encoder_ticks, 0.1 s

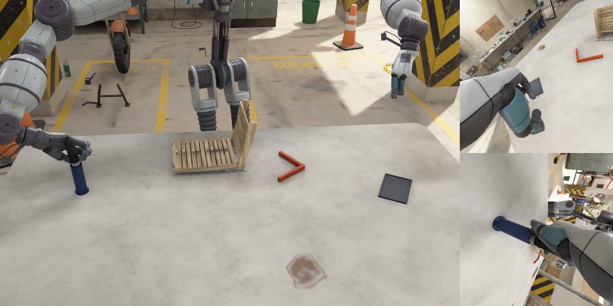R joints 16 81 -38 57 -28 94 -34, 413 -718 145, 66 59 -45, -73 65 -22, 0, tips 77 120 100, 33 89 123, 7 86 128. L joints 68 78 -73 104 96 -44 -27, 603 418 234, 0 0 -100, -71 70 0, 16, tips 24 -33 133, 26 -84 135, 9 -55 93. Torso joints 558. Base. Camera 1711 -816 966, -75 37 -54, 44 90 0
2226,2968,1614,2695,1728,3120,1667,0,77,120,100,33,89,123,7,86,128,2827,2935,1213,3232,3146,1548,1742,16,24,-33,133,26,-84,135,9,-55,93,558,0,0,2048

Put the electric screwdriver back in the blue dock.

2245,2951,1616,2656,1706,3148,1660,0,83,118,99,33,89,125,7,90,131,2829,2934,1213,3234,3142,1547,1746,16,24,-33,133,26,-84,135,9,-54,93,558,0,0,2048
